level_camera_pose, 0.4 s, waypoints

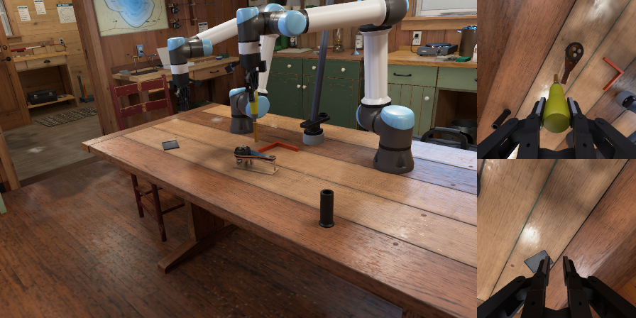R -280 410 1679, 0 100 0, -24 0 -97, 21. L 30 312 1362, 1 100 0, 26 0 96, 34. Camera 641, -3 38 92, 100 8 0
R430603670500600500476500403021 L507578590501600500526500596034

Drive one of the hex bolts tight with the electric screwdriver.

L498580608500600500526500596020
